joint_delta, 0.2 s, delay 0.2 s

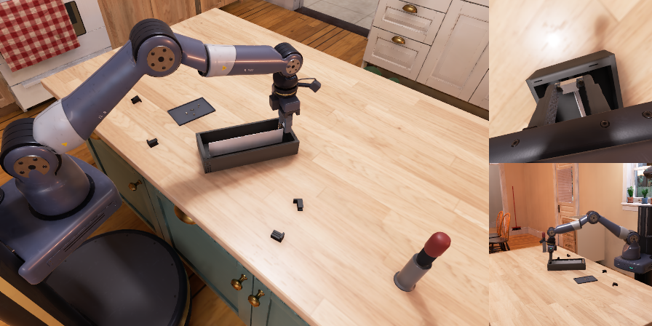R joints 35 65 37 -1 73 7, 597 -383 82, 6 -6 -100, -67 -74 1, 38. Torso joints 430. Base. Camera -132 -682 748, 58 35 -74, 53 -85 0

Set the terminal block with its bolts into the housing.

R501521516505463498496 B500500500
